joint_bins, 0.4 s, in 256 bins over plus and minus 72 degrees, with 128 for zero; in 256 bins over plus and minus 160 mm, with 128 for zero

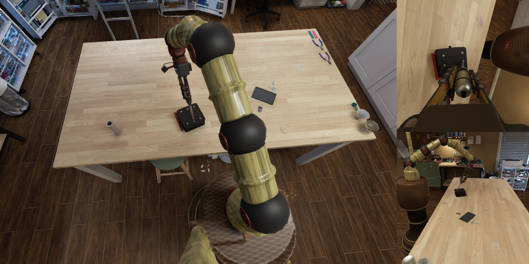R joints -18 55 -3 76 1 81 90, 608 191 209, -48 -14 -87, -83 -27 50, 32. Torso joints 278. Base. Camera 42 190 986, 41 -4 -91, -9 -100 0

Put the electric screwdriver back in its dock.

126 124 127 129 129 131 130 0 128 128 128 128
